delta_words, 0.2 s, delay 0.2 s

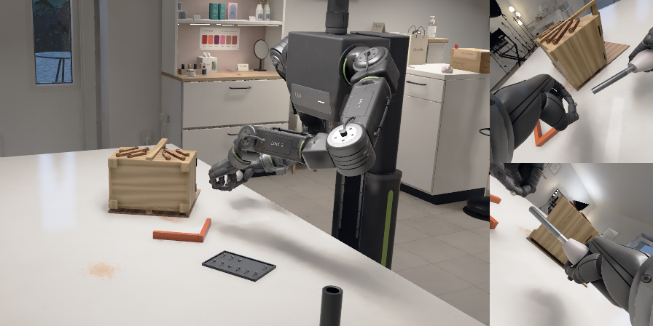R -18 557 1813, -50 87 -1, -87 -50 1, 0, tips 14 41 101, 18 46 104, 4 30 99, -11 40 103, -23 39 90. L -39 527 1659, 6 97 21, 97 0 -26, 0, tips 14 -35 90, 16 -45 92, 6 -38 52, -9 -37 47, -19 -35 43. Base. Camera 622, 1 26 97, 100 -4 0

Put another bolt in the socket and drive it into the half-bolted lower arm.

R left 5 up 2 near 19 tipaway 0t505515493i498485493m500499499l500500501 L right 0 tipaway 0t506483488i504516487m500500500r500500500l500500500 B500500500
